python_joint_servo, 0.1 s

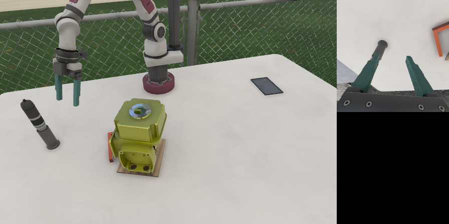R joints 54 20 112 -9 31 -29, 264 -367 172, 21 -30 -93, 54 83 -15, 60. Camera 866 -125 561, -74 15 -65, 22 97 -4
arm.servo_j([0.940, 0.351, 1.948, -0.160, 0.533, -0.512])
arm.gripper.move(0.060)

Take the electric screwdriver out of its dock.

arm.servo_j([0.969, 0.464, 1.853, -0.172, 0.472, -0.199])
